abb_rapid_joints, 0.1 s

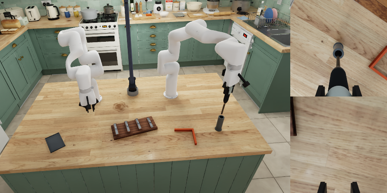R joints 26 -26 -18 152 -10 53 2, 380 -288 166, 1 0 -100, 24 -97 1, 30. L joints -8 5 -24 94 2 79 -1, 497 591 335, 3 1 -100, 53 -85 1, 34. Camera 1444 44 1028, -80 4 -60, 7 100 -3
T_ROB_R: MoveAbsJ [25.6,-26.1,-17.6,151.7,-9.9,53.4,2.0], vmax, fine, tool0;
T_ROB_R: g_MoveTo 30.0;
T_ROB_L: MoveAbsJ [-8.2,4.9,-23.9,94.4,2.4,79.5,-0.7], vmax, fine, tool0;
T_ROB_L: g_MoveTo 34.2;

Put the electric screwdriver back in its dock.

T_ROB_L: MoveAbsJ [-8.2,4.5,-23.9,96.3,2.2,77.5,-0.4], vmax, fine, tool0;
T_ROB_L: g_MoveTo 0.2;
